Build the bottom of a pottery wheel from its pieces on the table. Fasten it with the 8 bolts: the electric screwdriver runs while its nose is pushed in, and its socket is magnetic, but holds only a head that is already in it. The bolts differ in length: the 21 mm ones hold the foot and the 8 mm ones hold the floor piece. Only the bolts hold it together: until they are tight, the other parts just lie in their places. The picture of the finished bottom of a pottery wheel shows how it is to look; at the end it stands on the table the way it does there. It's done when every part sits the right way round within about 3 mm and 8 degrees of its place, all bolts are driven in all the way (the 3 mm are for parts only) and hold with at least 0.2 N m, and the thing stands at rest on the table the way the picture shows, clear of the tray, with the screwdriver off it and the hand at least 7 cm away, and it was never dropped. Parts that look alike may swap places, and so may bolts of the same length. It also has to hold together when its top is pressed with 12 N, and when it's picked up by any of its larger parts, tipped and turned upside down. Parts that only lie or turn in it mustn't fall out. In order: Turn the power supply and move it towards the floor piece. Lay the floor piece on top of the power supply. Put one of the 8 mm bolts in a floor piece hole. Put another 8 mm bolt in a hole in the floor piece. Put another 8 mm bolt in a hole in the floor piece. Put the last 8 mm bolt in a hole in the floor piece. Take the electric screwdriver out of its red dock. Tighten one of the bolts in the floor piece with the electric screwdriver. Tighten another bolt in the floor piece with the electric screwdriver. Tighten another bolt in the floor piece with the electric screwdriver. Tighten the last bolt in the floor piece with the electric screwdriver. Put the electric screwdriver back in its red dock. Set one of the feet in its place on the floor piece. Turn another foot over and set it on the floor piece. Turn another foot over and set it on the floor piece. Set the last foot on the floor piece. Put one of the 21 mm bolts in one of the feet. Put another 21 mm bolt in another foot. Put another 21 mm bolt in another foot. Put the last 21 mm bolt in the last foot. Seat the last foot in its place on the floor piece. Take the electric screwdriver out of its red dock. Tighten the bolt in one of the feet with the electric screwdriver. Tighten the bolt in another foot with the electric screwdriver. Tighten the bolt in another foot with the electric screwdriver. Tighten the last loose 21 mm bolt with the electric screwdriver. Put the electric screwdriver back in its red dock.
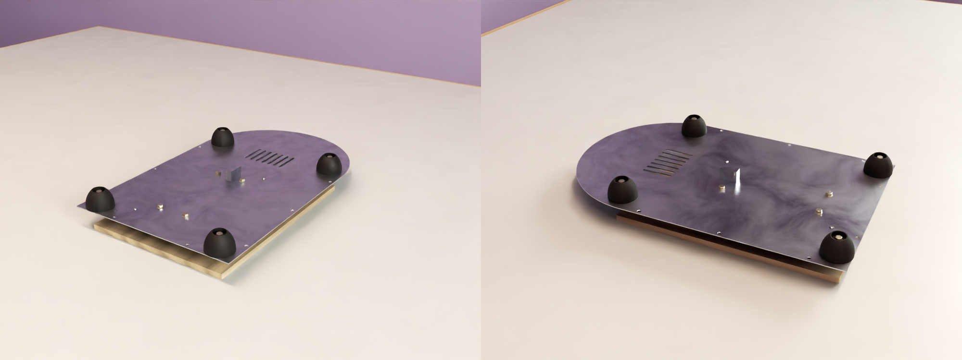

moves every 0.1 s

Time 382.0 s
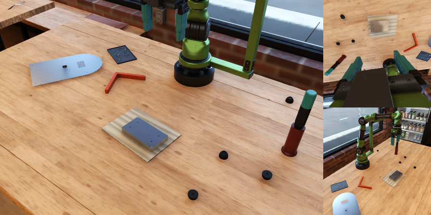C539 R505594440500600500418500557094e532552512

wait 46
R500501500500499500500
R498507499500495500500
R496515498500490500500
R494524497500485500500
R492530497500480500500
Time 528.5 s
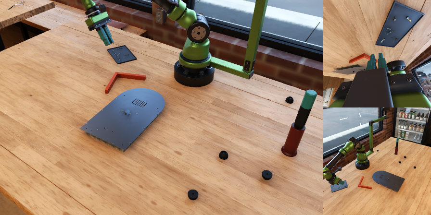C539 R445662558540587471559500581011e476580526

R488514547507502508500e489515513
R488516545506502508500e486520510
R489518541506501508500e486523507
R492519533505501507500e487523505
R495519519e489521501
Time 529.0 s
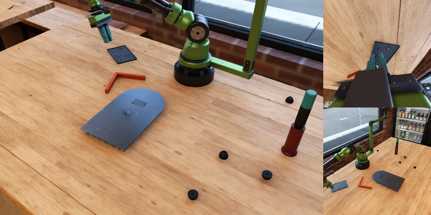C539 R440671579528593478561500579011e470591532

R498516508501500502500
R499509502
hold
hold
hold
hold
R500500500
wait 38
R502501499
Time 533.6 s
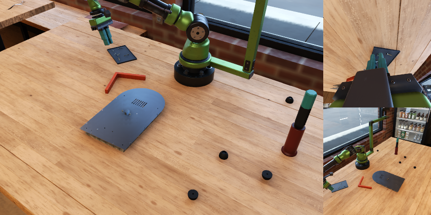C539 R440674580527594479561500579011e468594532

R507503495
R512505491
R515506488
R514507489
R510507492
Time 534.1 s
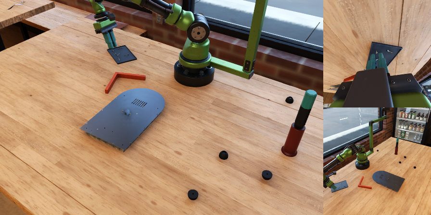C539 R446676575527594479561500579011e469591527

R505507496
R501506498
R500506500
R500505500
R500504500
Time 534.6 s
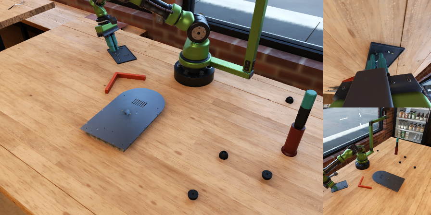C539 R447680574527594479561500579011e469592527

R500503500
R500503500
hold
R500501500500500500489
hold
hold
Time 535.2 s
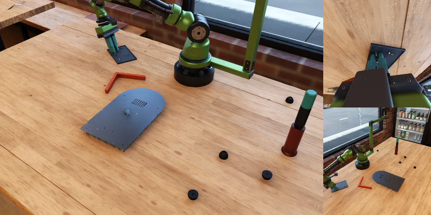C539 R447681574527594479561500579011e468593527

hold
R500501499500500500500
hold
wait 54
R500498499
R501488497
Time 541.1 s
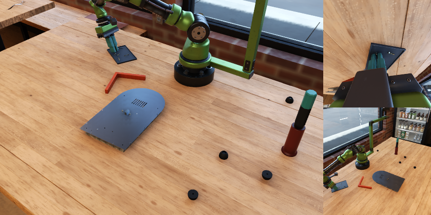C539 R447680574527594479561500579006e468592527

R502478490e507487489
R504473478500499500500
R506473466500498500500
R507476458500498500500
R508479454500497499500
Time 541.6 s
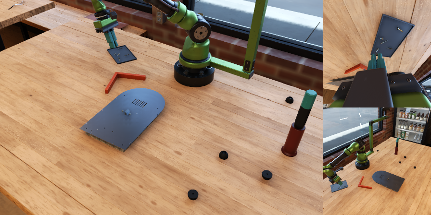C539 R450667558527594480559500581006e476581515

R508482452
R508485452499498499500e525483470
R509488451499497499500
R509490450
R509492450500498500500
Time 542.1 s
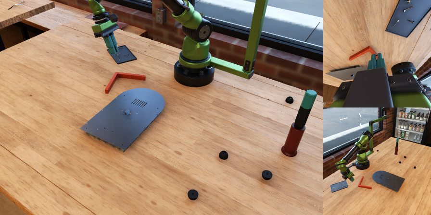C539 R454660532529594481556500583006e490572500

R509494450500497500500
R509496450e526493478
R510498450499498499500
R509499449499497500500
R509500449500497500500
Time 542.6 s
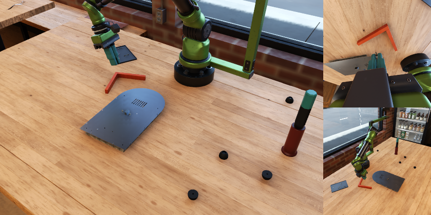C539 R459658506529594483551500586006e504568489

R509501449500498500500e521502481
R509502449499498500500
R509503449499498500500
R508503449500498500500
R508504449500497500500
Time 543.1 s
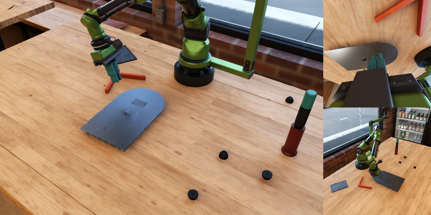C539 R463659478530594484548499588006e514570479

R508507450
R509509450499498500500e511514480
R509511452499497500500
R508511453
R507511457500498500500
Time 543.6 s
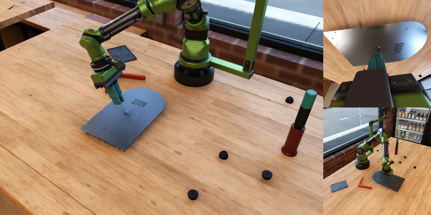C539 R467664455531594485544500590006e520577469

R506511466
R505511476499499500500
R503511486
R501511492
R500511497
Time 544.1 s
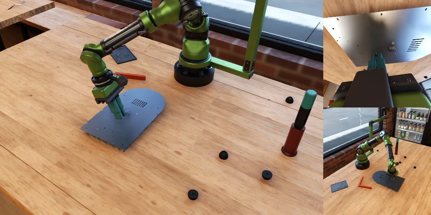C539 R470671443531594485543500590006e521582464

R499510499
R500511500
R500510499
R500506500
R500502500500500500516
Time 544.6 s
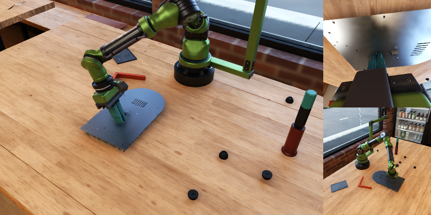C539 R469675443531594485543500590006e520585463

hold
hold
hold
hold
hold
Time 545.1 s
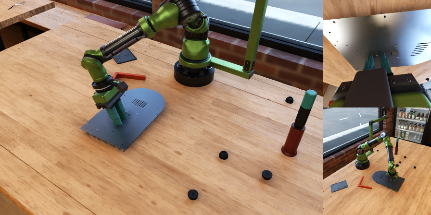C539 R469675443531594485543500591022e520585463

hold
hold
hold
hold
hold
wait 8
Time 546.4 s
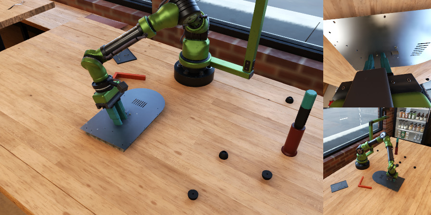C539 R469675443531594485543500591022e520585463

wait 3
R500500501501500501500
R500500501502499504500
R500500500504499508500e518502494
R500500500506498512500
R499501500507498515500
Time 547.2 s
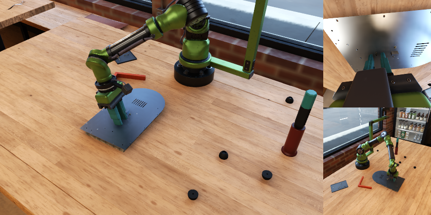C539 R469675443521597491541500591022e526585461

R499501500506498515500
R499502500505498513500
R500503500504499509500
R500503500503500506500
R500501500501500503500
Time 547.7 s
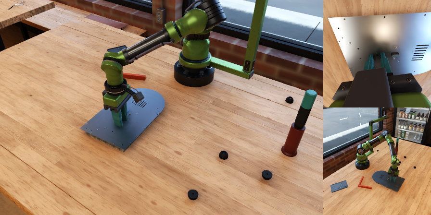C539 R469676443501600500539500592022e538588459

hold
hold
R500500500500500500478
hold
hold
hold
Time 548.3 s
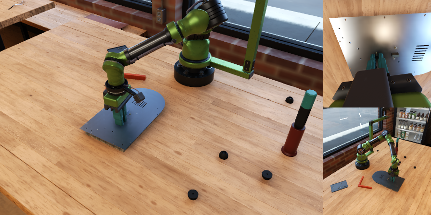C539 R469676443500600500539500592007e539588459

hold
hold
hold
hold
hold
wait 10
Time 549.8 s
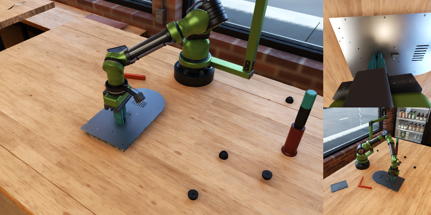C539 R469676443500600500539500592006e539588459

hold
hold
hold
hold
hold
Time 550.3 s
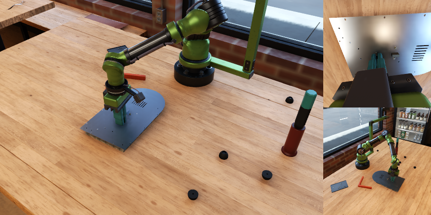C539 R469676443500600500539500592006e539588459

hold
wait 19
R500499500
R500491499499500498500
R499482498498501495500
R496481497496503488500
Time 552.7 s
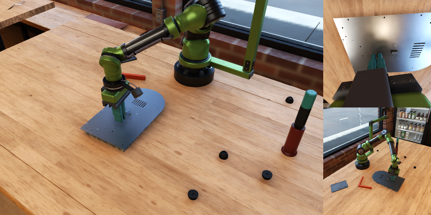C539 R469672442503600498539500592006e537585460

R495485496493504483500
R494489495490505480500e457497508
R494492494489505479500
R493496494489506479500
R492497494489506479500
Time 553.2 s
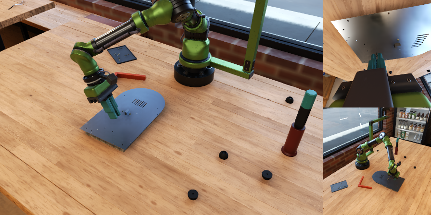C539 R465667439540589478549500587006e515584465

R492497495488506480500
R492496495487506480500
R492497495487505480500
R492497496487505481500
R492498496487506481500
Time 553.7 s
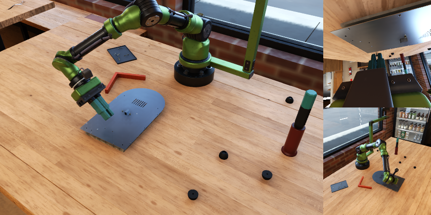C539 R461665437565562455557500582006e493591473

R492498496486506481500
R492500496487505483500
R493502497489504485500
R495506498491503489500
R497509499494503493500
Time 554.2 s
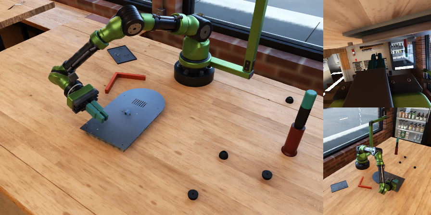C539 R458666435573532440563500578006e479602481

R499510499497502496500
R499509499
R500507500
R500505500500500500500
R500504500
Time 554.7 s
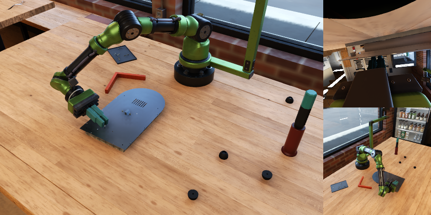C539 R458670435573530439564500577006e477606481

R500503500
hold
hold
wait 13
R500501500
R500502500
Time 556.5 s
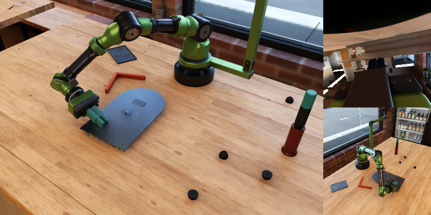C539 R458671435573530439564500577006e476607481

R500503500
R499503500
R499502500e501504497
R500502500
hold
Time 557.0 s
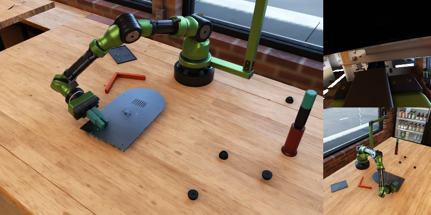C539 R457672435573529439564500577006e477608481

hold
hold
hold
hold
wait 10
R500501500
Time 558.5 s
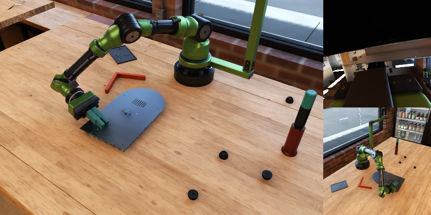C539 R457672435573530439564500577006e477608480

hold
R500502500
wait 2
R500501500500500500514
R500501500500500500504
R500500500
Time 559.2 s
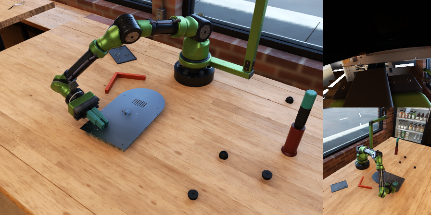C539 R457673435574529439564500577006e476609481

R501496500
R501492500500500500521
R500490500
R500492500
R500496500
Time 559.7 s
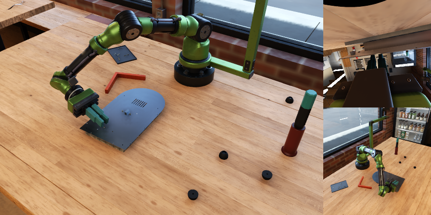C539 R458669435574529439564500577014e477606481

hold
hold
hold
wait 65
R500499500
R499491504501499501500
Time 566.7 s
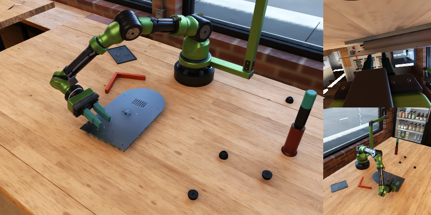C539 R458669435574529439564500577028e477606481

R499482510502497503483
R498480524505492507500
R497482538507486510500
R495485548508483513500
R495488551508481515500
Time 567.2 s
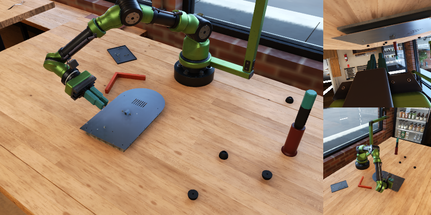C539 R456660450578545456549501587011e478595488

R496492552508481516500
R496495553507481516500
R496496553506481516500
R495497554504481517500e516477506
R495499554503481517500
